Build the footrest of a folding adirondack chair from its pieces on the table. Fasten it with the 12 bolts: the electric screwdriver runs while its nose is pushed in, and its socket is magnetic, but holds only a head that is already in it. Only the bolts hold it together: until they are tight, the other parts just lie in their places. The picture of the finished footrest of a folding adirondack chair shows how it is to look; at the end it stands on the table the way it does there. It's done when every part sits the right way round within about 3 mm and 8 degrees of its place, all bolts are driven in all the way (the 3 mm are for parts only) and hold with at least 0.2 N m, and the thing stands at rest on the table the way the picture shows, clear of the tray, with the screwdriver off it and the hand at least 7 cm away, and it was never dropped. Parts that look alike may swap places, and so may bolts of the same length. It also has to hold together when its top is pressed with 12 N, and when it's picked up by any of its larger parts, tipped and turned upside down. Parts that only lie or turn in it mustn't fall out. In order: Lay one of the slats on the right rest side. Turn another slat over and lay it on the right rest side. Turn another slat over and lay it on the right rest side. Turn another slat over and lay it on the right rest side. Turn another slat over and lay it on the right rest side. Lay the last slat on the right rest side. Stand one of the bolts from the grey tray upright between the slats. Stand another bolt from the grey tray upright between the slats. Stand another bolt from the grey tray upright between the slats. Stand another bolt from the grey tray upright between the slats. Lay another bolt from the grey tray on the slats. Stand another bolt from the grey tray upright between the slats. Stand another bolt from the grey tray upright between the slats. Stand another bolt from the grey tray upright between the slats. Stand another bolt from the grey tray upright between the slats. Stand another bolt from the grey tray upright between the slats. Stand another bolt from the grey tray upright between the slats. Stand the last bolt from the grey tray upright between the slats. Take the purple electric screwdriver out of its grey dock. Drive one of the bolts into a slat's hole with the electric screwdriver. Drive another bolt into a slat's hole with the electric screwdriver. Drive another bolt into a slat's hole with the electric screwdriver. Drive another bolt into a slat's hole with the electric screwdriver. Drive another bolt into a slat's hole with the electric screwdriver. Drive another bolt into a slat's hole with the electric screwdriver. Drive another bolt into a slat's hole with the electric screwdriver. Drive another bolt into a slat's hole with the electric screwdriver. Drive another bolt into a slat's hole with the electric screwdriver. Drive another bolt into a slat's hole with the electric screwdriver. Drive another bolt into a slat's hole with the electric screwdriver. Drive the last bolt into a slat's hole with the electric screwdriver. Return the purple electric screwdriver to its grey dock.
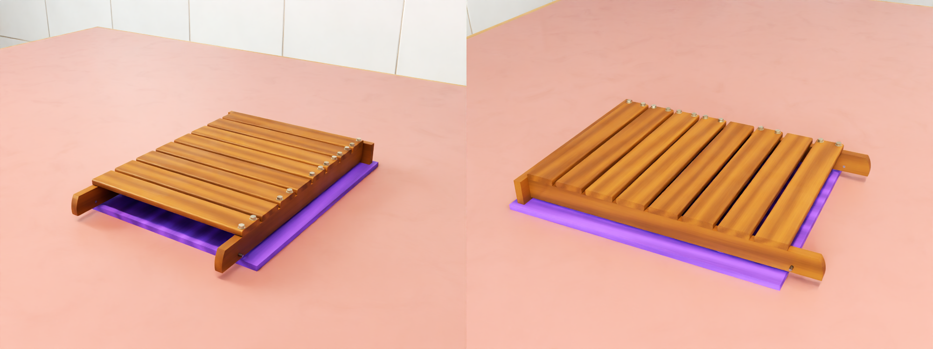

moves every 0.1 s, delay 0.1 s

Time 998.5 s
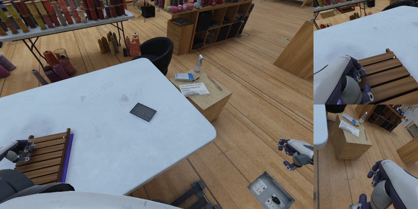C549 R628640296500600500521500598027t516518607i516576607m506544575r490540566l479539559e619601191 L355659311545588513532497405008t518469606i518437608m506457574r490460566l478461559e380598213 E512549

L550500532496490505500e504504499
L550500532497490505500
L550500531497490505500e506515511
L551501531496490505500
